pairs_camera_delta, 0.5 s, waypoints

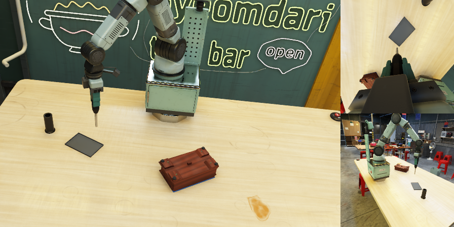R -309 -52 1473, -9 79 61, -39 -59 71, 29. Camera 1917, 9 -79 -61

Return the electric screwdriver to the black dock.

position x=-176 y=-62 z=+46 rotation rx=-1.0 ry=+9.9 rz=+7.4 grip=-29
